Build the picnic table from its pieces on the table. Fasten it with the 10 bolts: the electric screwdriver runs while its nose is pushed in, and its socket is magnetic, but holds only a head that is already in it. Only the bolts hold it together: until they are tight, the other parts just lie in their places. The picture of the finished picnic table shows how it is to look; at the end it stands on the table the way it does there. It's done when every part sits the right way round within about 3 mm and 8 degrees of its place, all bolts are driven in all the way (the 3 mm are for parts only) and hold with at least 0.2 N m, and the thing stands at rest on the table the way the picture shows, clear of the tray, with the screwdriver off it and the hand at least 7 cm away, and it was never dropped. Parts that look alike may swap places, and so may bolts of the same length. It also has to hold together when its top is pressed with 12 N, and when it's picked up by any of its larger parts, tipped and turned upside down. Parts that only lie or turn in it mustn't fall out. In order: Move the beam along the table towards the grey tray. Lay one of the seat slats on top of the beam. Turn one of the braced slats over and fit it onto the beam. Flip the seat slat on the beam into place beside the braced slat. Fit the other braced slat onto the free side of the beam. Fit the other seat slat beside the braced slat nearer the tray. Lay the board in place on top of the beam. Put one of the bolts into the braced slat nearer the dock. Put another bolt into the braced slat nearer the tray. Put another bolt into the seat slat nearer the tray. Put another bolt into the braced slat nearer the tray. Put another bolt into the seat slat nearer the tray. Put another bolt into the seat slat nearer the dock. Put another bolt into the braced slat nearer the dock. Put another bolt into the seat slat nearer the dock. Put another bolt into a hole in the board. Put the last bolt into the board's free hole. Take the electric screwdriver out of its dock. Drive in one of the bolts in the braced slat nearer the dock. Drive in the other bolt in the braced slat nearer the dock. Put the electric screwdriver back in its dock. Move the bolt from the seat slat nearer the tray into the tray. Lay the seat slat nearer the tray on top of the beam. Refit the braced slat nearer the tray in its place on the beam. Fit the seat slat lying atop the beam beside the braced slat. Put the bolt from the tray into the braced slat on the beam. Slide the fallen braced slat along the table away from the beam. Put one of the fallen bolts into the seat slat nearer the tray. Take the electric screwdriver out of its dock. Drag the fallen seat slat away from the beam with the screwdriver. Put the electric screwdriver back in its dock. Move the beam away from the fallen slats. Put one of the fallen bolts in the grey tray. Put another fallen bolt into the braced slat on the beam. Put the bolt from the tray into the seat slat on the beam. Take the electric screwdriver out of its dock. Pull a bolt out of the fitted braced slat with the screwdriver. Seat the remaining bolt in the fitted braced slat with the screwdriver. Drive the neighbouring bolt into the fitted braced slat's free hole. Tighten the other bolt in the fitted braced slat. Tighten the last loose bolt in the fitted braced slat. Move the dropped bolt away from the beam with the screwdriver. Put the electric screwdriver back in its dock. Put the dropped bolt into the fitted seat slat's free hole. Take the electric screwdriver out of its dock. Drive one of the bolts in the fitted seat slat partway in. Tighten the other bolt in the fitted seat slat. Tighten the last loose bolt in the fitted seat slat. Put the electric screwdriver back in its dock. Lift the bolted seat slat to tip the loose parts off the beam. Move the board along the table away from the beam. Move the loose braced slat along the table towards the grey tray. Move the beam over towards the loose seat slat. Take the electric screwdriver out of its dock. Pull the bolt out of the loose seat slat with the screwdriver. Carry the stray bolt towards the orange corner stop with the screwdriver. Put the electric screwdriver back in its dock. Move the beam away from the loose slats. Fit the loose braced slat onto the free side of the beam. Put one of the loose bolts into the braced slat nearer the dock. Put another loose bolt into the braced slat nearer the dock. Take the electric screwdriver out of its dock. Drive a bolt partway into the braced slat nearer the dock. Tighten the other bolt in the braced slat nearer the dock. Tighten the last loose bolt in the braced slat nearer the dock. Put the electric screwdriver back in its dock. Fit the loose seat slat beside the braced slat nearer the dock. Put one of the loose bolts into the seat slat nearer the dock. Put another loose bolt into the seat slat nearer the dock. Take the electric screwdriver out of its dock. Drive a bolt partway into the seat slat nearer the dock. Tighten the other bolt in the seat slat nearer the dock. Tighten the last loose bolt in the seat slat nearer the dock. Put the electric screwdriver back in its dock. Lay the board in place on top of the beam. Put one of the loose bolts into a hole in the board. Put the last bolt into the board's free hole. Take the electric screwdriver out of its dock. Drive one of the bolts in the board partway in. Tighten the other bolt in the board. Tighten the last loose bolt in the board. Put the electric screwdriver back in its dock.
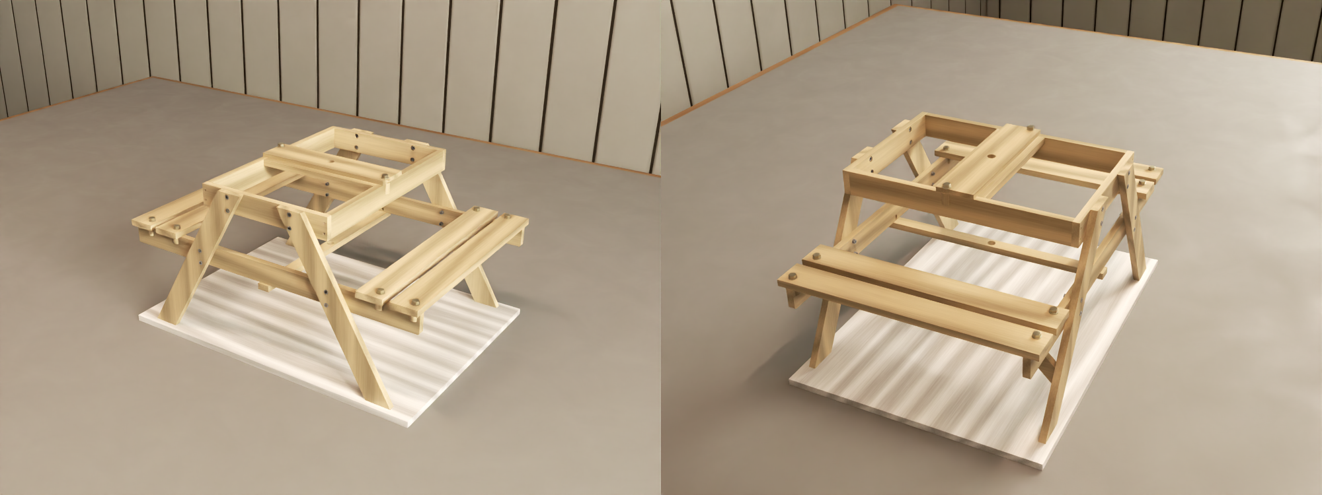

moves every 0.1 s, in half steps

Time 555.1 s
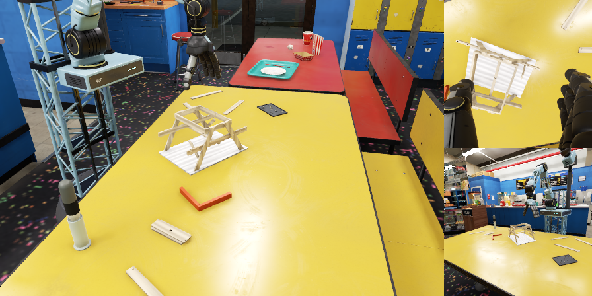C530 R475609597500600500554500584152t500408676i530590678m500590678r470590678e387470623

hold
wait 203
R498500499 B500500497
R496500491500502500500 B500500488
R487500473500506500500 B500500474
R476500451500510500500 B500500460
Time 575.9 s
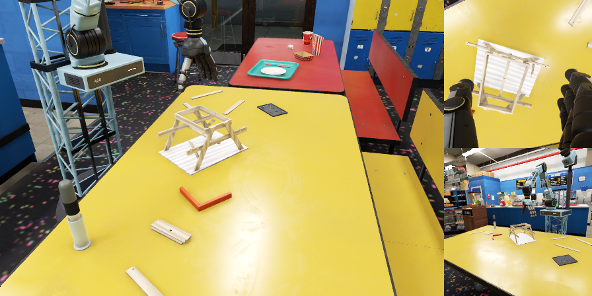C530 R470609586500600500560500580152t500408676i530590678m500590678r470590678e385470621

R469500443500510500500 B500500448
R467500448501510498500 B500500440
R470500459500510500500 B500500434
R475498471500508500500 B500500432
R484500483 B500500434
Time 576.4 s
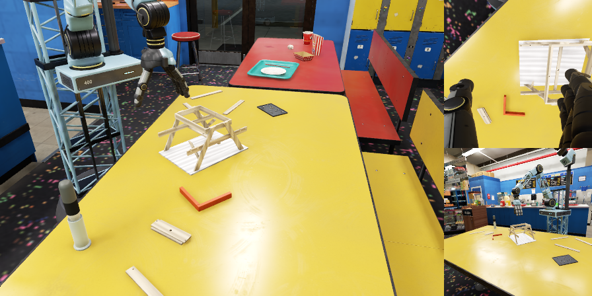C530 R439609545500600501582500557152t500408676i530590678m500590678r470590678e371470607

R497500496 B500500439
R510500510500498500500 B500500448
R525498520500494500500 B500500459
R537498529499492502500 B500500472
R545500535499490502500 B500500487
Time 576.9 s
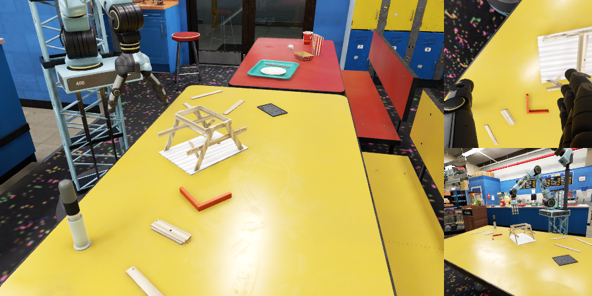C530 R425608534500600501588500547152t500408676i530590678m500590678r470590678e362470601

R551502541500488500500 B505500497
R546500536500490500500 B515500501
R530500521500494500500 B528500501
R514502508500496500500 B540500500
R505502503 B549500500
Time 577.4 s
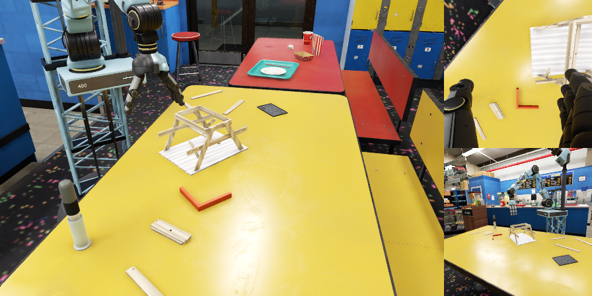C530 R439608531500600500585500553152t500408676i530590678m500590678r470590678e370470593

B556500500
B561500500
R501500498 B564500499
B563500499
B560500499
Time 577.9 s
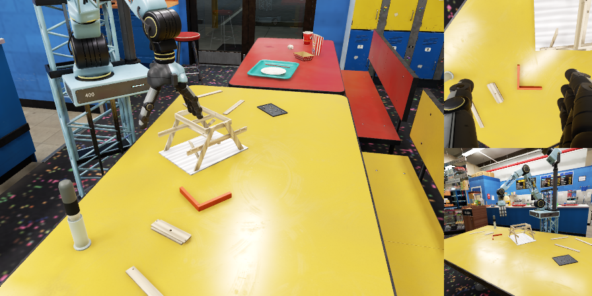C530 R458609500500600500585500553152t500408676i530590678m500590678r470590678e388470565

B553500500
B544500500
B534500500
B522500499
B510500500
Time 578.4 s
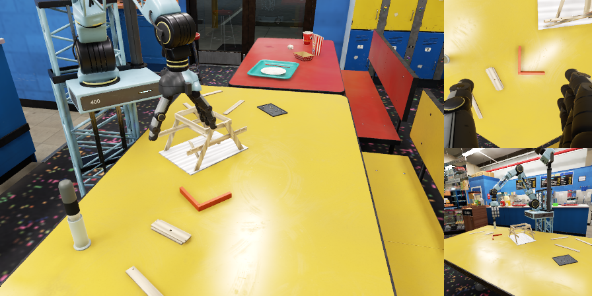C530 R468609484500600501585500553152t500408676i530590678m500590678r470590678e399470547

R500498504 B502500505
R510498512500498500500 B499500514
R523500521500494500500 B499500524
R532500529500492500500 B500500533
R532498533500492500500 B500500542
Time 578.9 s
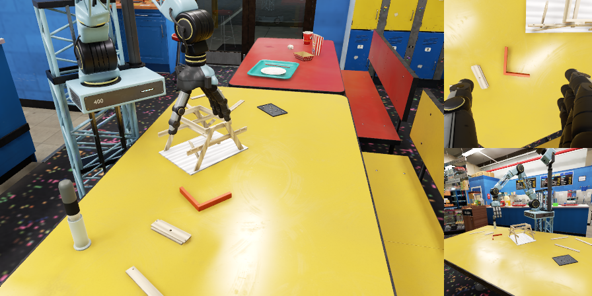C530 R482609498500600501578500563152t500408676i530590678m500590678r470590678e405470549

R530500532500492500500 B499500550
R527500535500492500500 B499500557
R523500533500492500500 B500500564
R521500529500494500500 B500500569
R517500527500494500500 B500500573
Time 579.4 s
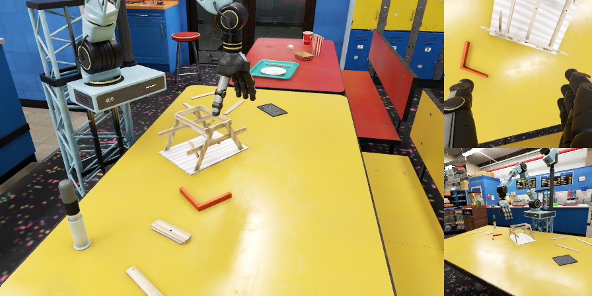C530 R509609538499600501556500583152t500408676i530590678m500590678r470590678e419470562

R510498524 B500500575
R505498516498498499500 B500500576
R502500508500498500500 B500500576
B500500575
R499500497 B500500572
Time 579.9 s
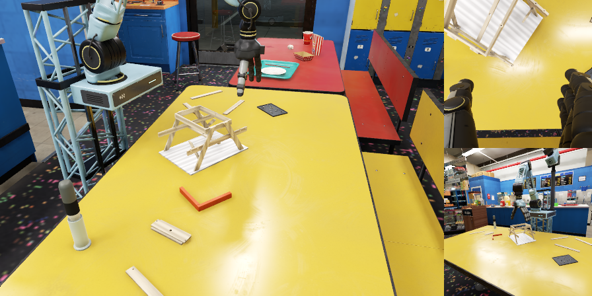C530 R523609584499600500528500596152t500408676i530590678m500590678r470590678e430470580

R496500491501502498500 B500500568
R498498483 B500500562
R499498477500504500500 B500500556
R500500470500506500500 B500500549
R500500466500506500500 B500500541
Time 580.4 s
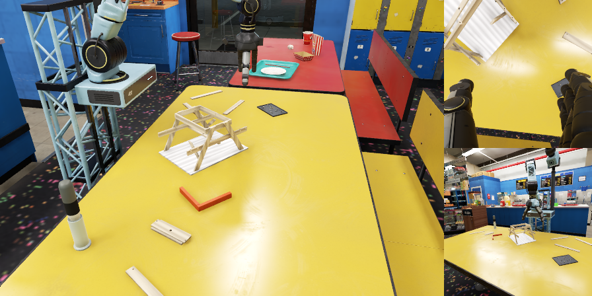C530 R524609613500600500511500599152t500408676i530590678m500590678r470590678e433470594

R500500462500506500500 B500500532
R500500457500508500500 B500500522
R500500453500508500500 B500500512
R502500449500508500500
R501500455500508500500
